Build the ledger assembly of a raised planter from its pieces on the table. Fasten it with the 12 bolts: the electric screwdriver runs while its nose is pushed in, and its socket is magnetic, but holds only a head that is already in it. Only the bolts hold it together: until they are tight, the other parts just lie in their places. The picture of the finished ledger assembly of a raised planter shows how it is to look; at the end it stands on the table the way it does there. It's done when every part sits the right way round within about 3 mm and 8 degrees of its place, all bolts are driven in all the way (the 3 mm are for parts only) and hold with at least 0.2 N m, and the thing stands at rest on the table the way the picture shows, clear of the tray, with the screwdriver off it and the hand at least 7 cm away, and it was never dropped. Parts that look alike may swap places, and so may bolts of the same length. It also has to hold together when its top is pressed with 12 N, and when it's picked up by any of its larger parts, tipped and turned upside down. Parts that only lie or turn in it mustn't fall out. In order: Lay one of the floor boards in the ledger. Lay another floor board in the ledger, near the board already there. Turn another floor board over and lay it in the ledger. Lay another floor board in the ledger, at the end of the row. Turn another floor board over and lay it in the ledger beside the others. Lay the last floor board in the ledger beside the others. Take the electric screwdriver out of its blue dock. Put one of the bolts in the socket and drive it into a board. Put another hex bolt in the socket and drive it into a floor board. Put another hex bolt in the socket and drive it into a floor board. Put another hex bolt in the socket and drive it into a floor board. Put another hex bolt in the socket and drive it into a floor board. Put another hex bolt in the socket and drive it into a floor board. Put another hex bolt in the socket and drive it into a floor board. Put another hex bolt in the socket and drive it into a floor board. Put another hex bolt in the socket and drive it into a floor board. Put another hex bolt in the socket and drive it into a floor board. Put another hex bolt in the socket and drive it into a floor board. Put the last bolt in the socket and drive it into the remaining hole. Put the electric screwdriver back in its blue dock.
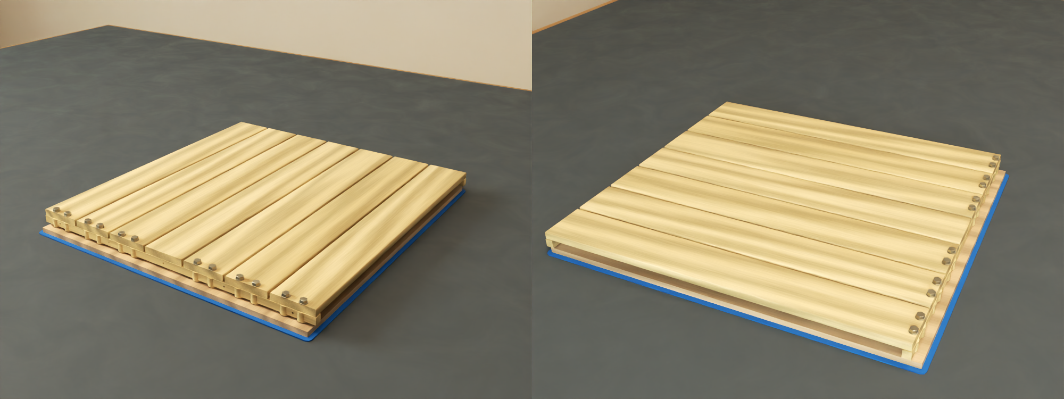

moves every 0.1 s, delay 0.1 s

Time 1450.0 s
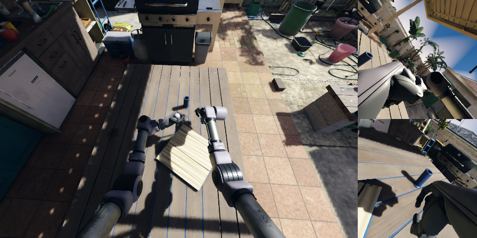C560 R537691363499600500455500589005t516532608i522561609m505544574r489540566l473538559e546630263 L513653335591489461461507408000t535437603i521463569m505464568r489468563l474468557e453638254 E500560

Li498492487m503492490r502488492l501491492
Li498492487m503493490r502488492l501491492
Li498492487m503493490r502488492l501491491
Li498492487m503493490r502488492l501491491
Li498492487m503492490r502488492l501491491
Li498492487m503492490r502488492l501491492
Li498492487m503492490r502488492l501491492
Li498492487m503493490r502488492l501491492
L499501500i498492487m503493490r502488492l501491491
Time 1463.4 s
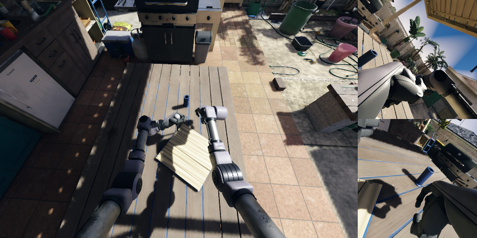C560 R537685366500600500456500590005t516532608i522561609m505544574r489540566l473538559e544624266 L512650338591491460460508409000t535437603i521463569m505464569r489468563l474468557e451631260 E500560

Li498492487m503492490r502488492l501491492
L499503499i498493487m503493489r502488492l501491491
Li498493487m503493489r502488492l501491491
Li498492487m503493489r502488492l501491491
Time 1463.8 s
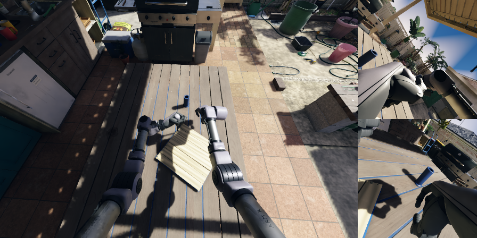C560 R537685366500600500456500590005t516532608i522561609m505544574r489540566l473538559e544624266 L512650338591490460460508409000t535437603i521463569m505464568r489468563l474468557e451631260 E500560

L499503498i498492487m503492490r502488492l501491491
Li498492487m503492490r502488492l501491492
L499504499i498492487m503492490r502488492l501491492
Li498492487m503492490r502488492l501491491
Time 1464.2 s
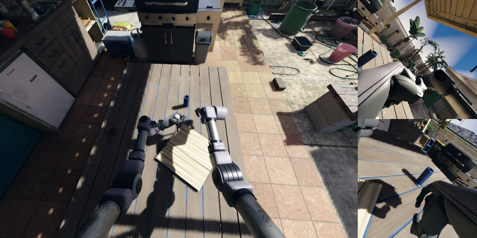C560 R537685366500600500456500590005t516532608i522561609m505544574r489540566l473538559e544624266 L512650338591490460460508409000t535437603i521463569m505464568r489468563l474468557e451631260 E500560

Li498493487m503492490r502488492l501491491
Li498493487m503492490r502488492l501491491
Li498492487m503492490r502488492l501491491
Li498492487m503493490r502488492l501491491
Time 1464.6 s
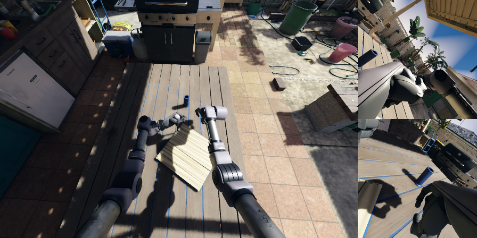C560 R537685366500600500456500590005t516532608i522561609m505544574r489540566l473538559e544624266 L512651338591490460460508409000t535437603i521463569m505464569r489468563l474468557e451630260 E500560

Li498492487m503493490r502488492l501491491
Li498492487m503492490r502488492l501491491
L499503499i498492487m503492490r502488492l501491492
Li498492487m503492490r502488492l501491492
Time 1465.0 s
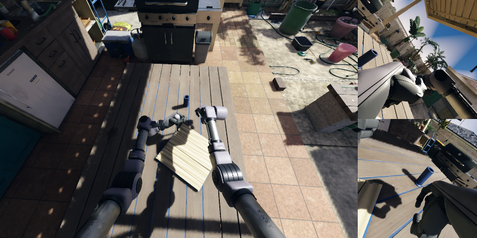C560 R537685366500600500456500590005t516532608i522561609m505544574r489540566l473538559e544624266 L512651338591490460460508409000t535437603i521463569m505464569r489468563l474468557e451630260 E500560

Li498492487m503493490r502488492l501491491
Li498493487m503493490r502488492l501491491
L499503498i498492487m503493489r502488492l501491491
Li498492487m503493490r502488492l501491491
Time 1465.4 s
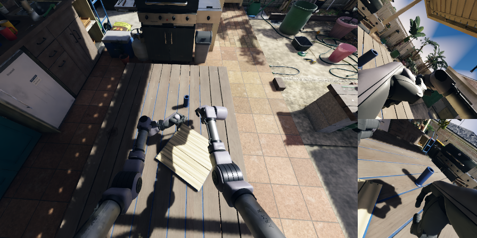C560 R537685366500600500456500590005t516532608i522561609m505544574r489540566l473538559e544624266 L512651338591490460460508409000t535437603i521463569m505464569r489468563l474468557e451630260 E500560

Li498492487m503492490r502488492l501491491
L500503499i498492487m503492490r502488492l501491491
Li498492487m503492490r502488492l501491492
L499503499i498492487m503493490r502488492l501491492
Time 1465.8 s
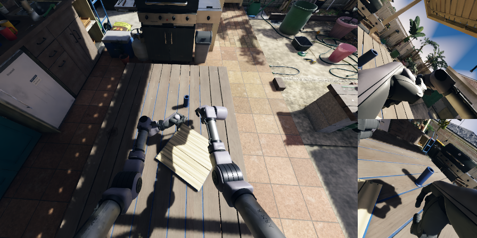C560 R537685366500600500456500590005t516532608i522561609m505544574r489540566l473538559e544624266 L512651338591491459460508409000t535437603i521463569m505464568r489468563l474468557e451630260 E500560

Li498492487m503493490r502488492l501491492
L499503499i498492487m503492490r502488492l501491491
Li498492487m503492490r502488492l501491491
Li498492487m503492490r502488492l501491491
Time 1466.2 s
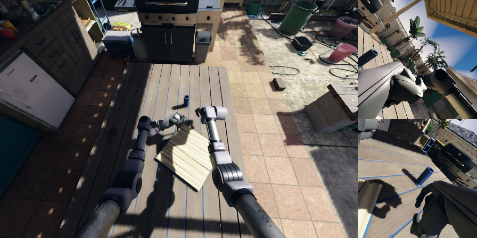C560 R537685366500600500456500590005t516532608i522561609m505544574r489540566l473538559e544624266 L512651338591490460460508409000t535437603i521463569m505464569r489468563l474467557e451630260 E500560

Li498493487m503493489r502488492l501491491
L499503498i498493487m503493489r502488492l501491491
Li498493487m503493489r502488492l501491491
L499503499i498493487m503493489r502488492l501491491
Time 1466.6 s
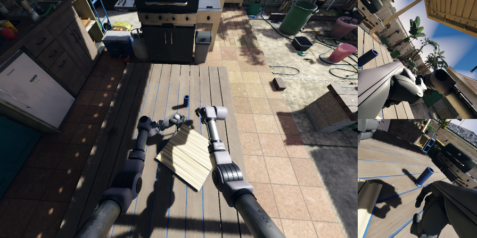C560 R537685366500600500456500590005t516532608i522561609m505544574r489540566l473538559e544624266 L512651338591490460460508409000t535437603i521463569m505464569r489468563l474467557e451630260 E500560

Li498493487m503493489r502488492l501491491
L499503499i498493487m503493489r502488492l501491491
Li498493487m503493489r502488492l501491491e499494505
Li498493487m503493489r502488492l501491491
Li498493487m503493489r502488492l501491491
